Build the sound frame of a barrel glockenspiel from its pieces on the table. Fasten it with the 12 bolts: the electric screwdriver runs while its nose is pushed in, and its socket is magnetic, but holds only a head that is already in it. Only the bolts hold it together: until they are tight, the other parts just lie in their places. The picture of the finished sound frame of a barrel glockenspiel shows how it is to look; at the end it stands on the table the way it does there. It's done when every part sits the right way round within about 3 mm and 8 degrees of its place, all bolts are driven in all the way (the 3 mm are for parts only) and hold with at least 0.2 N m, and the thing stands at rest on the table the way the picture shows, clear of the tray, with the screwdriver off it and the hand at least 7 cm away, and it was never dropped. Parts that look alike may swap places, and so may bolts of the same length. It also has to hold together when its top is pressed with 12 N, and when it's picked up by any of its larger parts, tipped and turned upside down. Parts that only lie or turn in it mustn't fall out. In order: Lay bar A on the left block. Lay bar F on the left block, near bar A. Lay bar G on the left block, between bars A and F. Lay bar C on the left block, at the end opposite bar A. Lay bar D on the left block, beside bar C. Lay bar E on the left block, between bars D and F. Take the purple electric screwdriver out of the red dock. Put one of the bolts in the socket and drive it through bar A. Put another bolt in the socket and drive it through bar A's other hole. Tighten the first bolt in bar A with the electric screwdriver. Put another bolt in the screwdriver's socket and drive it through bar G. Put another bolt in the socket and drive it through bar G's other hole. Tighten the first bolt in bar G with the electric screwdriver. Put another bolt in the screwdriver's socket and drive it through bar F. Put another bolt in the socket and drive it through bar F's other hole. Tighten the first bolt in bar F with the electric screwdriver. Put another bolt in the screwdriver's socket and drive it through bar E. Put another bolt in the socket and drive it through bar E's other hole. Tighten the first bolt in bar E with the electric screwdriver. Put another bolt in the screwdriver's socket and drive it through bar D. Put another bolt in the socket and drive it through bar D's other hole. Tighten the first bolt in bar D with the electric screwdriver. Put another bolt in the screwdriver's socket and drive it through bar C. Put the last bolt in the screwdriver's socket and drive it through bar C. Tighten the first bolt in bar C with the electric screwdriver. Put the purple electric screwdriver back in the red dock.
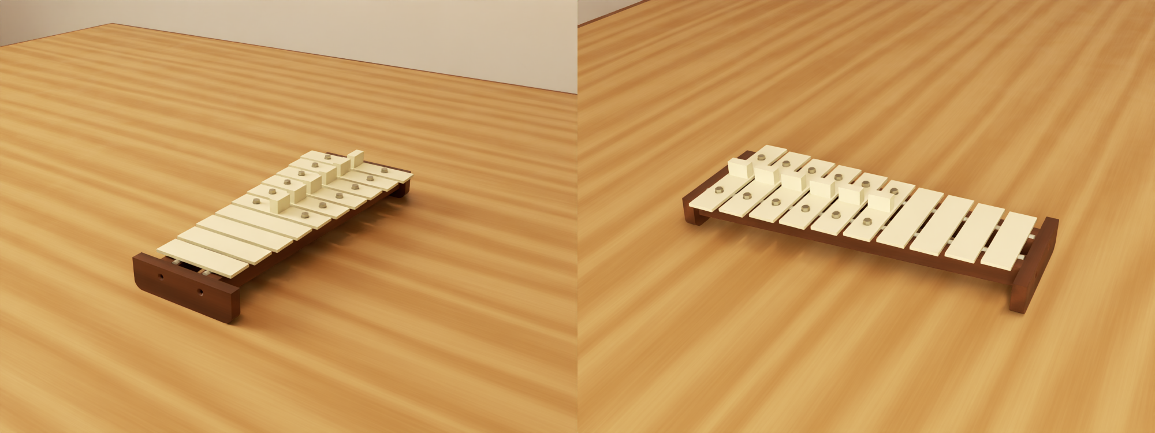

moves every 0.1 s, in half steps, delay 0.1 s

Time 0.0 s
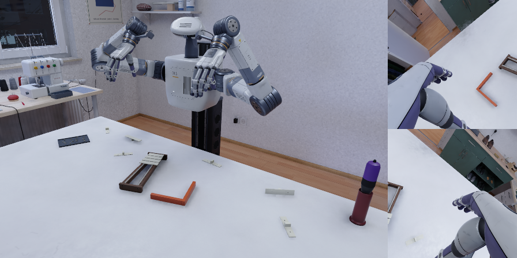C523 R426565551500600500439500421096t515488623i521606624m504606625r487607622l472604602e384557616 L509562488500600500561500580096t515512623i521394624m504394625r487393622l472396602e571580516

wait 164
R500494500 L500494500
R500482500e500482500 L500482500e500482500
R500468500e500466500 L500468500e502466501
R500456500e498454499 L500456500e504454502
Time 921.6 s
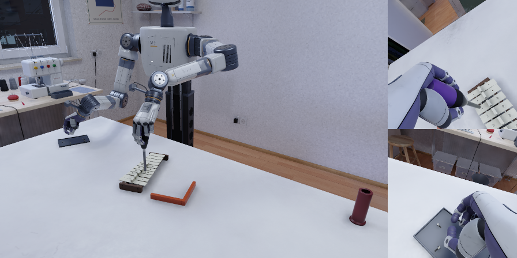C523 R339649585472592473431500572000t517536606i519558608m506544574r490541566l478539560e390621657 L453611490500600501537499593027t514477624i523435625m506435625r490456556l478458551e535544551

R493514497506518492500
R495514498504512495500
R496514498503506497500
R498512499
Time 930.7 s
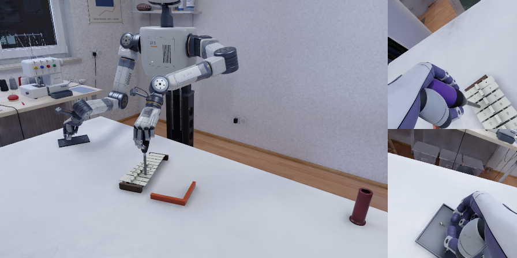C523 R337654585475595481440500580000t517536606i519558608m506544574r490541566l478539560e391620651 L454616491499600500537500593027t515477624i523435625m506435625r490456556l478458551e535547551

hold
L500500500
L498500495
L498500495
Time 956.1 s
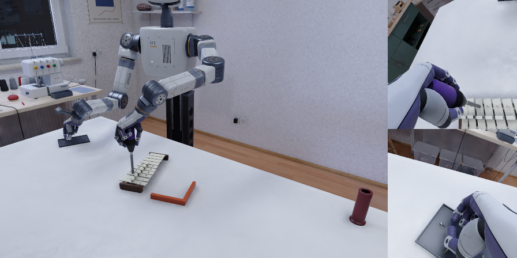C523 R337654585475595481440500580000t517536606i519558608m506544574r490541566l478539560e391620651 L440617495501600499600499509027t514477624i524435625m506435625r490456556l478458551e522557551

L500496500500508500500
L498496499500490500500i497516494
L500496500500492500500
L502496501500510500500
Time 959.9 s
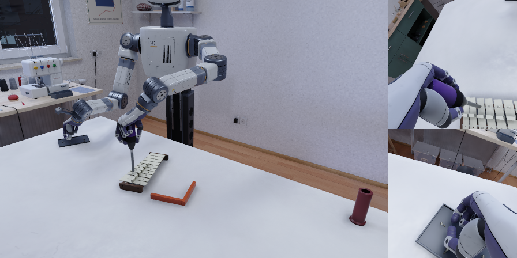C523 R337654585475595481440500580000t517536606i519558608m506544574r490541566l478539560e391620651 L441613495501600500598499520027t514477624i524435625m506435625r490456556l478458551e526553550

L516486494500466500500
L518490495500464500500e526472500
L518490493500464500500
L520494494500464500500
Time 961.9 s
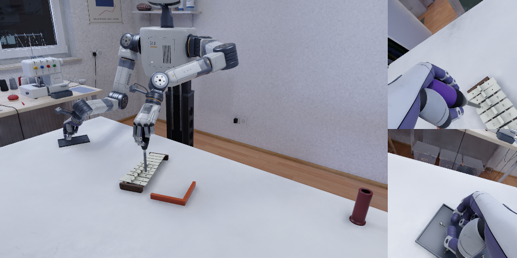C523 R337654585475595481440500580000t517536606i519558608m506544574r490541566l478539560e391621651 L454612490500600501538499593027t515477624i524435625m506435625r490456556l478458551e534543551

hold
hold
Lm500513495
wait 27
Li497516495
L500500500
L500504500
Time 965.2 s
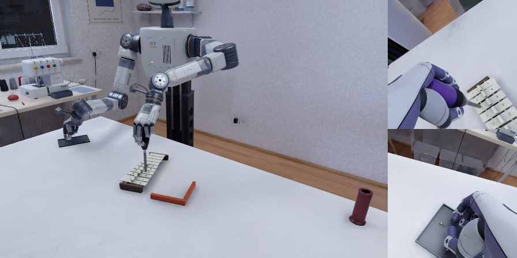C523 R337654585475595481440500580000t517536606i519558608m506544574r490541566l478539560e391621651 L454612490500600501538499593027t515477624i523435625m507435625r490456556l478458551e535543551

L499506502
L499508502
L499508502
L500508500
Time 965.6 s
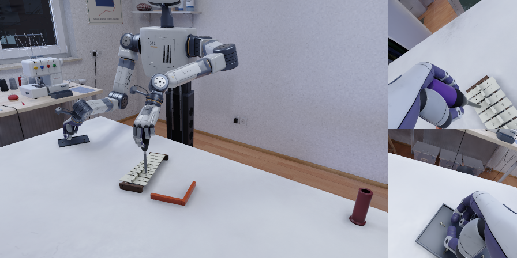C523 R337654585475595481440500580000t517536606i519558608m506544574r490541566l478539560e391621651 L454614490500600501538499593027t515477624i523435625m507435625r490456556l478458551e534544551

L500508500
L499506502
Le498494499
Re500494500
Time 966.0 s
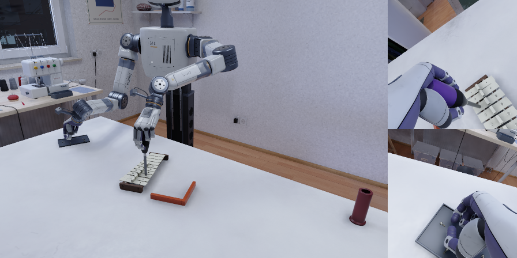C523 R337654585475595481440500580000t517536606i519558608m506544574r490541566l478539560e391621651 L454616490500600501538499593027t515477624i523435625m507435625r490456556l478458551e534545551

L500498500
hold
hold
hold
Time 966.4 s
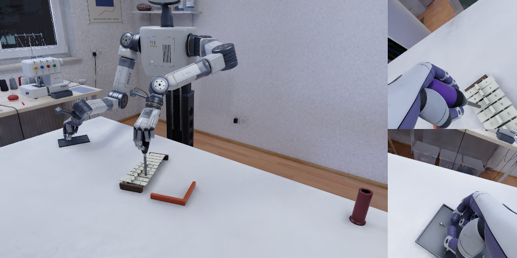C523 R337654585475595481440500580000t517536606i519558608m506544574r490541566l478539560e391620651 L454616490500600501538499593027t515477624i523435625m507435625r490456556l478458551e533544551

hold
hold
hold
hold
hold
hold
Lt503465486
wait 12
L501498503
L501502503t502465487
L501504503
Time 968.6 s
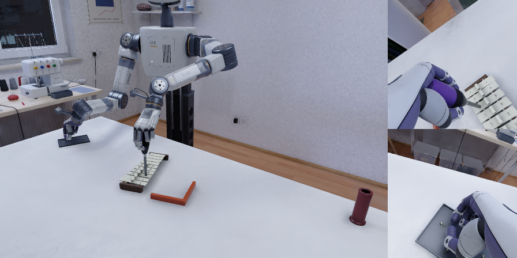C523 R337654585475595481440500580000t517536606i519558608m506544574r490541566l478539560e391620651 L454617490500600501538499593027t515477624i523435625m507435625r490456556l478458551e533544551

L502508501
L502510501i498516495
L502512501
hold
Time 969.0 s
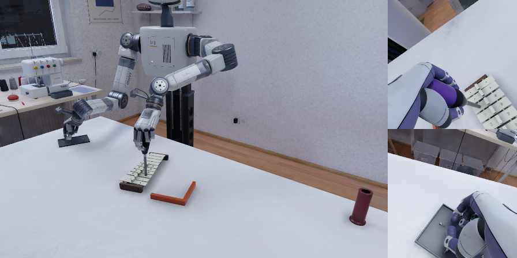C523 R337654585475595481440500580000t517536606i519558608m506544574r490541566l478539560e391620651 L454617490500600501538499593027t515477624i523435625m507435625r490456556l478458551e533544551

L502510501
hold
L499512502
Lt499465486
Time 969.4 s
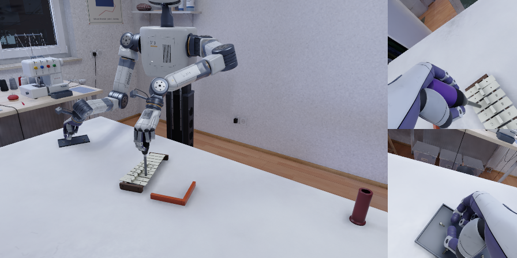C523 R337654585475595481440500580000t517536606i519558608m506544574r490541566l478539560e391620651 L454617490500600500537500593027t516478624i523435626m507436625r490456556l478458551e533544551

hold
hold
Lt500465487
hold
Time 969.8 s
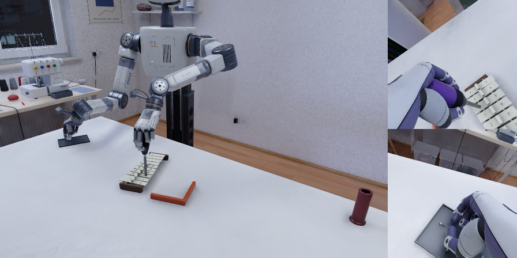C523 R337654585475595481440500580000t517536606i519558608m506544574r490541566l478539560e391620651 L454617490500600500538500593027t516478624i523435626m507436625r490456556l478458551e533545551

hold
Li498515495
hold
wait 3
L501508503502498501500
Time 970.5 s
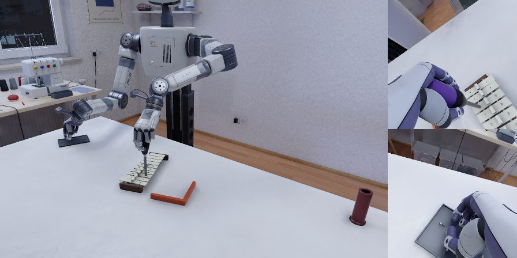C523 R337654585475595481440500580000t517536606i519558608m506544574r490541566l478539560e391620651 L454617490500600500538500593027t515478624i524435625m507436625r490456556l478458551e533545551

L501504503502494501500
L501502503501490498500
L501500503501490498500
L501500503502500501500
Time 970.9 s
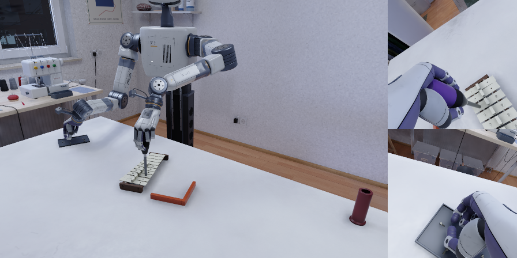C523 R337654585475595481440500580000t517536606i519558608m506544574r490541566l478539560e391620651 L454617491500600501532499595027t515477624i524435626m507435625r490456556l478458551e533544551

L502500501502512501500
L502500501500508500500m499514494
L501500503500492500500t502465487
L501498503500494500500
